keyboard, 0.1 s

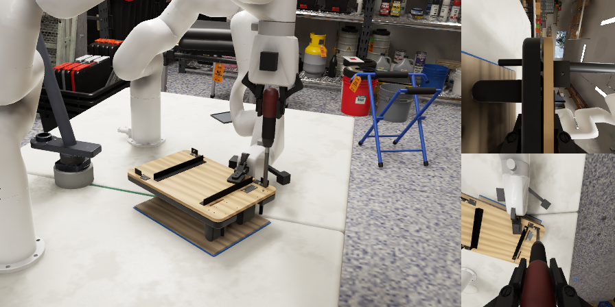R 104 323 996, 0 99 -11, 95 -4 -32, 34. L 42 528 1016, -39 2 -92, -1 -100 -1, 24. Camera 610, 2 40 91, 100 -5 0

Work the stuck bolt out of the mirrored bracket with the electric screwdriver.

R> r2 s1 x33 L> x24
